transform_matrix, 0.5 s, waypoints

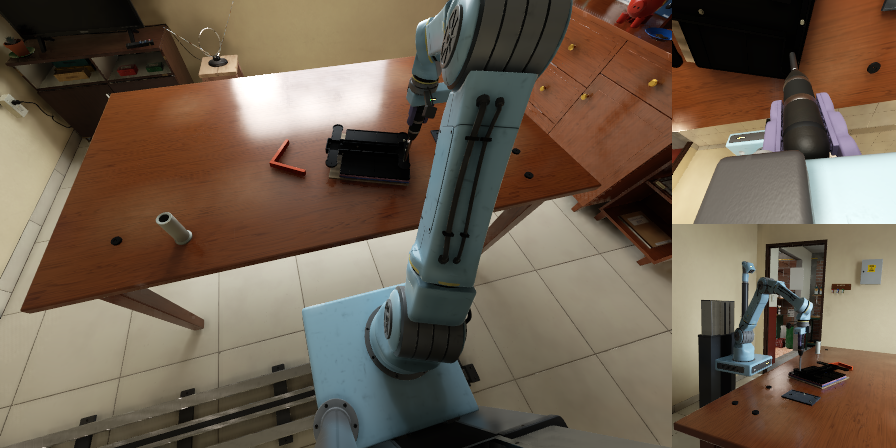R 558 -187 203, 1 1 -100, 0 -100 -1, 32. Base. Camera 7 168 636, 52 -13 -84, -24 -97 0
matrix: 1.000 -0.001 0.011 0.558 -0.001 -1.000 0.010 -0.187 0.011 -0.010 -1.000 0.203; gripper: 0.032
base: 0.000 0.000 0.000

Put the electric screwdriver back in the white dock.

matrix: 1.000 -0.003 0.000 0.558 -0.003 -1.000 0.003 -0.188 0.000 -0.003 -1.000 0.195; gripper: 0.000
